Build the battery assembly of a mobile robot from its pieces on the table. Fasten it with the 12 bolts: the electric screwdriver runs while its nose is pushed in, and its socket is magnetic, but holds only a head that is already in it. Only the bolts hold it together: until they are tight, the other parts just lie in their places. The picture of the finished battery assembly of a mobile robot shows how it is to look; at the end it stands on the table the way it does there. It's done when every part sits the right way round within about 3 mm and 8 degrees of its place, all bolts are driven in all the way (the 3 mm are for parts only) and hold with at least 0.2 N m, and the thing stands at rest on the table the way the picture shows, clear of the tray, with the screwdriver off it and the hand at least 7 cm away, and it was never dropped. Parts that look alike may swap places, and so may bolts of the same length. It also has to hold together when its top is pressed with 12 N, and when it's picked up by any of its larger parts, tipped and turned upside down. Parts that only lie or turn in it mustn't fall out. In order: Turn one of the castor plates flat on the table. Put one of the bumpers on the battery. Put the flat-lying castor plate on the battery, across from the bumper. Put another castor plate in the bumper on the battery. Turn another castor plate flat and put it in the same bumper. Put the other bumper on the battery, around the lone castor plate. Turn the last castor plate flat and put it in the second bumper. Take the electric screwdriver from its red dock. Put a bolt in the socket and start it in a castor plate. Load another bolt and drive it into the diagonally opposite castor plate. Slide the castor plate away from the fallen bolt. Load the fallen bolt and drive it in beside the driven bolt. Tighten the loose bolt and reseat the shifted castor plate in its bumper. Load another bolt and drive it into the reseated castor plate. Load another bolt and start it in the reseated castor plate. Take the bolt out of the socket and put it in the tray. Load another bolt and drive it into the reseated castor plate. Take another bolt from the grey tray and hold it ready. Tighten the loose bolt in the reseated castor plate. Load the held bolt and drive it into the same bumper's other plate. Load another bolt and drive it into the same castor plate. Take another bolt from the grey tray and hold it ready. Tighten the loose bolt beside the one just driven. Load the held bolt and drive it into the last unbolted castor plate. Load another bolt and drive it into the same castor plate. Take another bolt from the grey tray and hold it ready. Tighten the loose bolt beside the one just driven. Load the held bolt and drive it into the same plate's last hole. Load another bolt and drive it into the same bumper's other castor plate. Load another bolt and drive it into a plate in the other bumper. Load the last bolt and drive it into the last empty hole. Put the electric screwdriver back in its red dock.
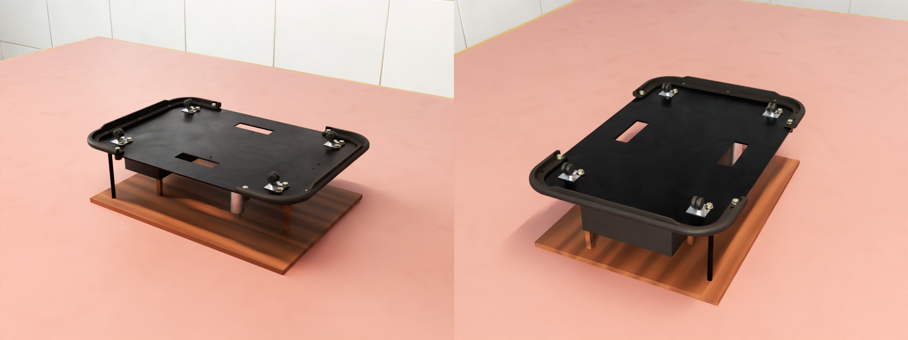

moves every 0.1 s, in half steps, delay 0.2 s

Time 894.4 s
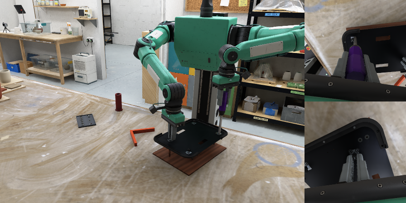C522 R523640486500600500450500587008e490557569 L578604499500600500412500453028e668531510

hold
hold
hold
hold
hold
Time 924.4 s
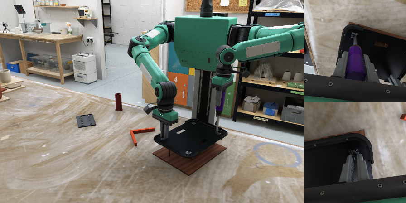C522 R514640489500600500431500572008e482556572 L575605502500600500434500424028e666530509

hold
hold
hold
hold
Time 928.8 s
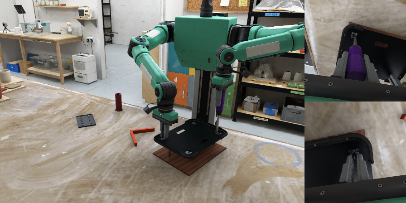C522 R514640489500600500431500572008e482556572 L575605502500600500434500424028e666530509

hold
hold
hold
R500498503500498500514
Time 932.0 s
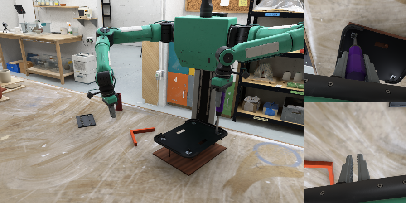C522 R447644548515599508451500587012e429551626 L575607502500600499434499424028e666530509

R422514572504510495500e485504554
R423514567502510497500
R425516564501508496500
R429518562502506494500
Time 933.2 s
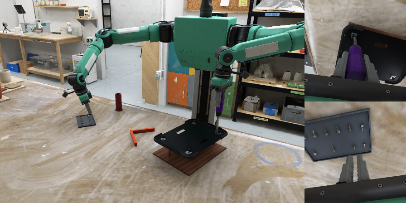C522 R409654580525596509464500593008e423556653 L575607502500600499435500424028e665530509

hold
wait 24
L500502503
L502496501
L502494501
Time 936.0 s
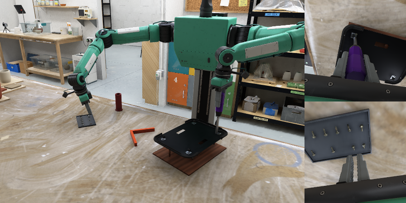C522 R409654580524597509463500593008e423556653 L575607502500600499435500424028e665530509

L503494502
L503490502
L502488501
L502486501
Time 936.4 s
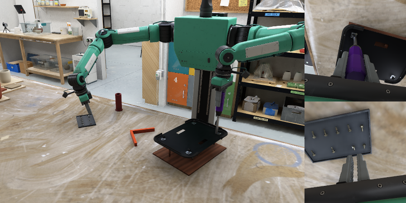C522 R409655580524597509463500593008e423556653 L575606502500600500434500424028e666530509

L502488501
L502488501
L502486501
L502486504
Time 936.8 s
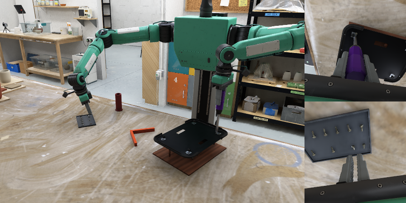C522 R409654580524597509463500593008e423556653 L575604502500600500434500424028e666529509

L502486504
L502486501
L502486501
L502488501
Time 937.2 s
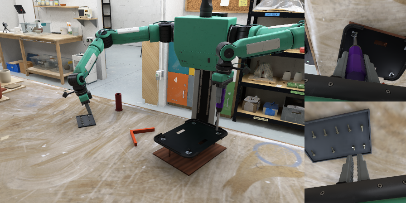C522 R409654580524597509463500593008e423556653 L575602502500600500434500424028e666529510

L502488501
L502486501
L502486501
L503486502
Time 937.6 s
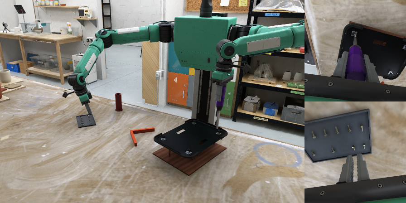C522 R409654580524597509463500593008e423556653 L575599502500600500434500424028e667528510

L503486502
hold
hold
hold
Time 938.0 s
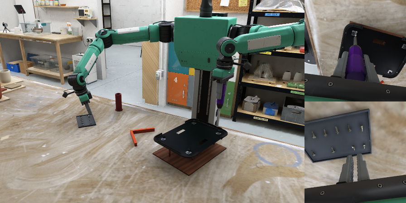C522 R409654580524597509463500593008e423556653 L575597502500600500434500424028e667527510

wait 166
R502502501
R502506501500502500500
R502510501500504500500
R502514501
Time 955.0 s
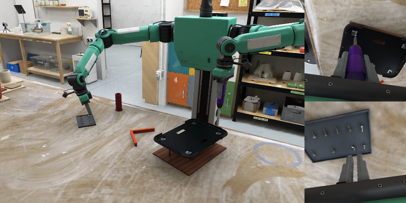C522 R409655580524597509463500593008e423557653 L575597502500600500434500424028e667527510

R502516501500504500500
R502516501
R503512502
R506508502
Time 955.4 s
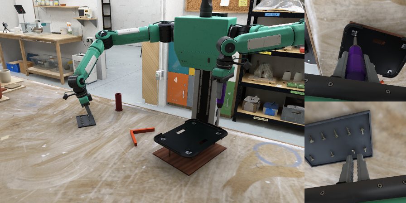C522 R409658580525596509466500594008e423558652 L575597502500600500434500424028e667527510

hold
R502500501
hold
hold
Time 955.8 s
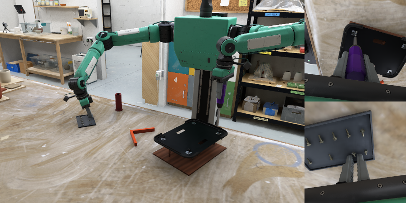C522 R409661580525596509466500594008e423559651 L575597502500600500434500424028e667527510

R502500501499500502497
hold
R502500501500500500500
R502498501500500500497
hold
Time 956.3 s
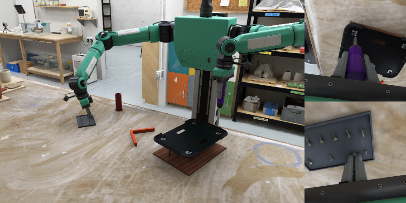C522 R409661580524597508466500594002e423559651 L575597502500600500434500424028e667527510

hold
R500498503500500500506
hold
hold
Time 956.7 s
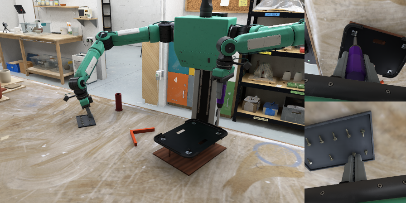C522 R409661580524597508466500594001e423559651 L575597502500600500434500424028e667527510

hold
hold
hold
hold
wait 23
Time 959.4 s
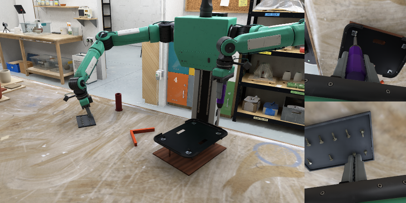C522 R409661580524597508466500594002e423559651 L575597502500600500434500424028e667527510

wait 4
R502494501
R502484501
R500474500e500484497
R504462498499496502500
R512450494496488505500
R519438491493480510500
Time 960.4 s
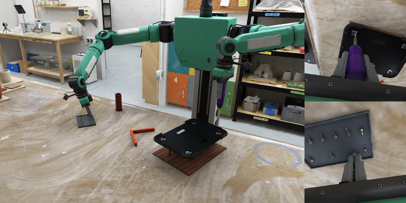C522 R409658580524597508467500594002e423558652 L575597502500600500434500424028e667527510

R527426487492474514500
R533418482490466517500
R537412473485458521500
R539414467482452521500
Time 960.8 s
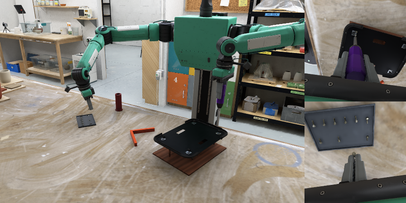C522 R412645578516598507454502589002e422550657 L575597502500600500434500424028e667527510

R543416462479450522500e500466513
R551426458477450521500
R561438455476448519500
R567454453474448515500
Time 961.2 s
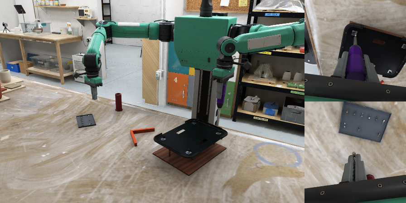C522 R420627571499600496426502567002e422543662 L575597502500600500434500424028e667527510

R573464445472448511500
R581476441470448507500e501498486
R591486438468448506500
R595490436468448503500
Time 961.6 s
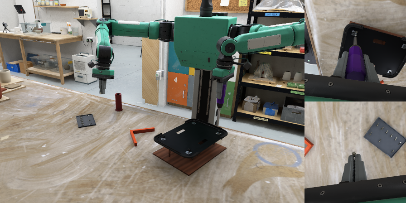C522 R434616560493597475406501534002e422540663 L575597502500600500434500424028e667527510

R594492437467448498500
R595496439466448495500e501516466
R597496440468448493500
R597500440467448491500
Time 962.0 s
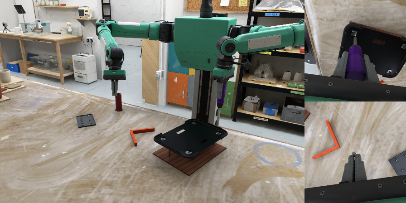C522 R454614546505588452400502494002e422542658 L575597502500600500434500424028e667527510

R594508443470448487500
R588516448471448486500
R582528456473450483500
R576540462474452481500e521620461
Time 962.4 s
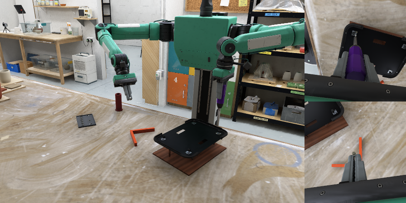C522 R475614533531574440410502456002e423548649 L575597502500600500434500424028e667527510

R565548466477454481500
R553552475481460481500
R540542483485468484500
R532534491490476487500
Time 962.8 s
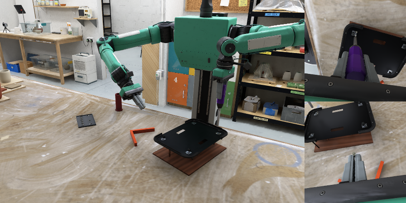C522 R491623524561557446433501426002e427570640 L575597502500600500434500424028e667527510

R521522495492484491500
R513512500494492495500
R506504502
hold
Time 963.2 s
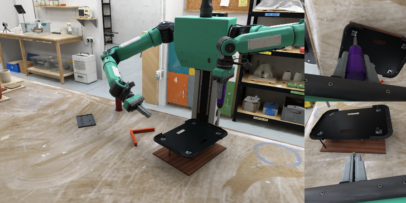C522 R498631521576546454448500414002e434585635 L575597502500600500434500424028e667527510

hold
hold
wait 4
R502498501500498500500
hold
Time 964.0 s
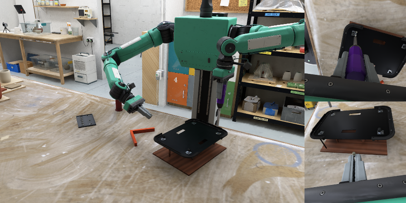C522 R499631521577545455449500414002e435586635 L575597502500600500434500424028e667527510

hold
R500498503
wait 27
L498496503
L494496505500502500500
L484494508500506500500
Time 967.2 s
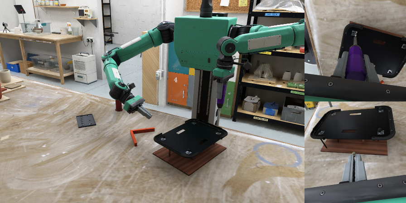C522 R499631521577545455450500413002e435586634 L575597502500600500434500424028e667527510

L469490512500512500500
L452488514500518500500
L436488520500522500500e431484482
L421488523500528500500
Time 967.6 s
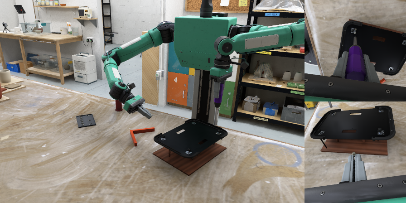C522 R499631521577545455450500413002e435586634 L572596503500600500431500428028e663527509

L409486525499532502500
L404484529499534502500
L400482531499536502500
L400480531499536502500e394490499
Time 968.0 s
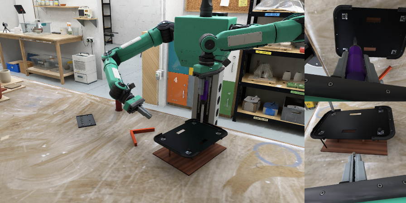C522 R499631521577545455450500413002e435586634 L555594507500600500418500443028e647524505

L406482530500536500500
L409482529500536500500
L405480531499536502500
L405482531499534502500
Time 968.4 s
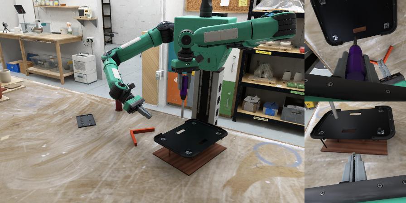C522 R499631521577545455450500413002e435586634 L533591513500600500405500468028e625522504

L413484527499532502500
L423488523499528502500
L438488516499524502500
L453488513500518500500
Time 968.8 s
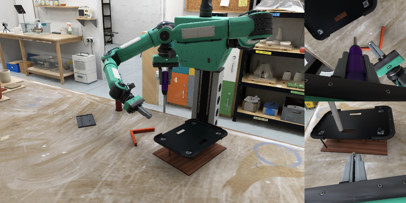C522 R499631521577545455450500413002e435586634 L512588519500600500400500493028e604522508

L468490509500512500500
L481492506500508503500
L492494504
L502496501500500500500
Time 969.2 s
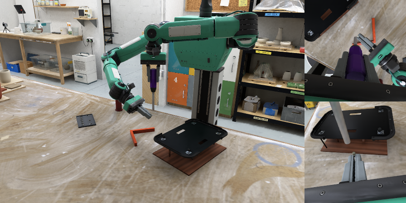C522 R499631521577545455450500413002e435586634 L501586522501600500400501507028e593523511

L504496501
hold
hold
hold
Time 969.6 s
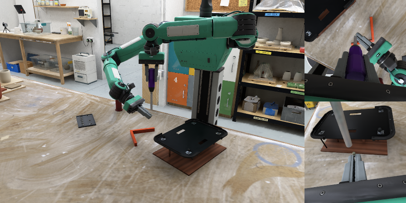C522 R499631521577545455450500413002e435586634 L500586522500600500400500509028e592523512

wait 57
L502498501
L502502501
L501508498
L501514498
L501516498
L501516498
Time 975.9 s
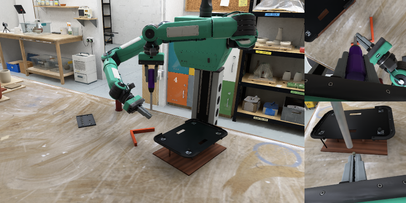C522 R499631521577545455450500413002e435586634 L499587522500600500400500509028e592524512

L503512500
L502506501
L501502498
hold
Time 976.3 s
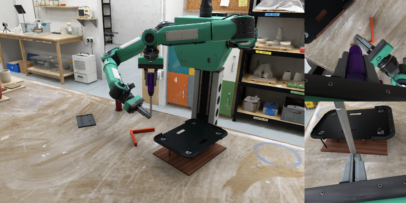C522 R499631521577545455450500413002e435586634 L499591521500600500400500509028e591526511

L504500501
L506498502500498500500
L505498504500496500500
L502498504500492500500
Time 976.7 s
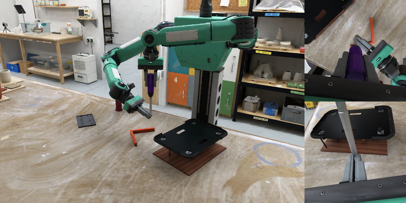C522 R499631521577545455450500413002e435586634 L499592521500600500400500509028e591526511

R502496501 L500498503500492500500
L503498500500494500500
L506498499
L507498500499506502500
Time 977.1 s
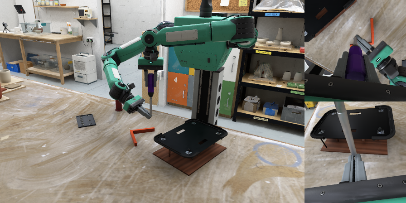C522 R499632521577545455450500413002e435586634 L499592521500600500400500504028e591526511

L505498504499514502500
L502496504500520500500
L500496500
L502496497502496501500
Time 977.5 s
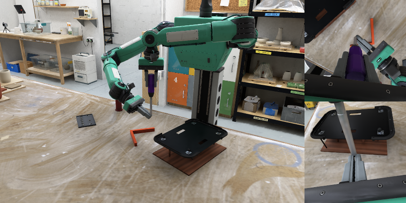C522 R499631521577545455450500413002e435586634 L499592521500600499400500508028e591526511

L504496498500490503500
L503496502499494502500
hold
hold
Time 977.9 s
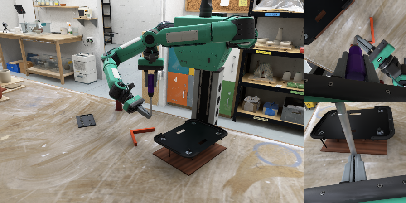C522 R498631521577545455450500413002e435586634 L499592521500600500400500510028e592527511

hold
hold
hold
hold
hold
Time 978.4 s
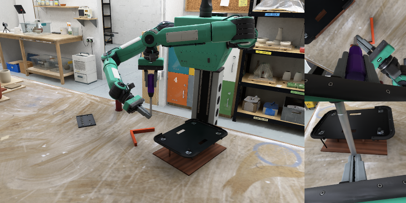C522 R499631521577545455450500413002e435586634 L499592521500600500400500509028e591527511

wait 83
R504498501500500500514
R504498501500500500509
hold
R499498502
R495496504 L504494498
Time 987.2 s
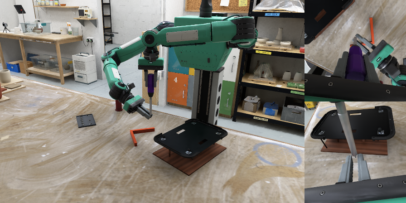C522 R499631521577545455450500413011e435586634 L499592521500600500400500509028e591527511

R487496508502500504500 L508492489
R479496512502496507500 L512492477e507496498
R464498518506492512503 L519494461
R450502528508488516500 L523496445
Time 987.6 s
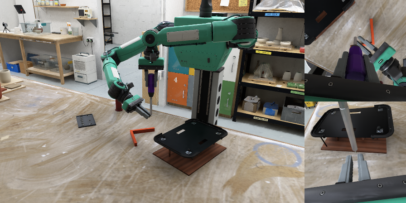C522 R496631522577547456450500413011e434586635 L499591519500600500400500509028e592526511

R435510537509484524496 L526504427
R422518542512482531500 L527514416
R411522543514478535500 L528518419
R403524543514474538500 L526520427
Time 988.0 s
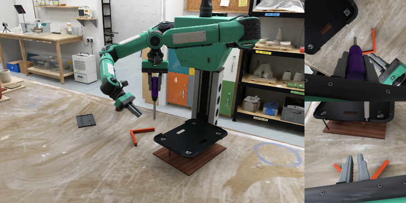C522 R484633529573560467459499409009e431580637 L504592506500600500400500509028e597527509

R399522542513474542500e492458484 L523518442
R398524544511474543500 L518516456
R396524540508474543503 L513512472
R397522535508474543503 L510508487
